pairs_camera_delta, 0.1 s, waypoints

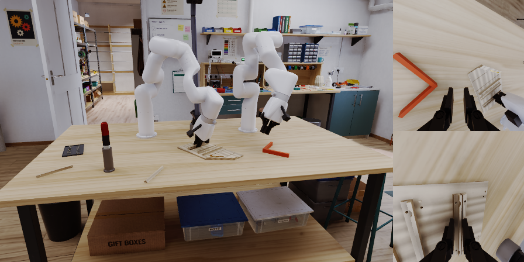R 10 58 1317, -31 76 57, -62 -61 49, 14. L 337 -11 1206, -38 91 14, -86 -29 -42, 18. Camera 1245, 0 -96 -30

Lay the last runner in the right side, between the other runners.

R: position x=+2 y=-17 z=-9 rotation rx=+0.0 ry=+0.1 rz=+0.0 | L: position x=+0 y=+0 z=+0 rotation rx=-0.2 ry=-0.2 rz=+0.3
